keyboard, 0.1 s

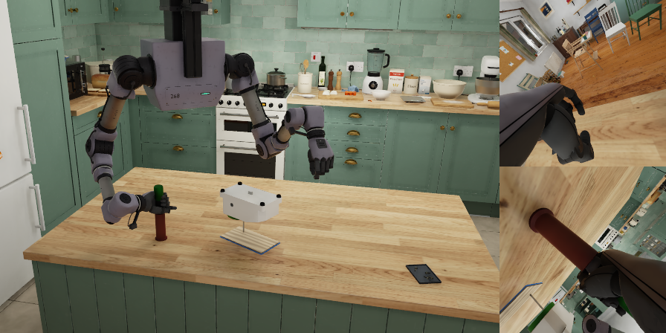R -278 767 1683, 98 13 14, -17 26 95, 0, tips 33 78 94, 26 110 122, 5 36 69, -11 31 66, -25 28 68. L 240 589 1565, 0 100 0, -22 0 98, 16, tips 15 -25 109, 23 -68 110, 5 -43 74, -11 -40 66, -27 -37 59. Base. Camera 901, 0 33 94, 100 -1 0

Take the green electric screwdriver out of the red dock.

R> r7
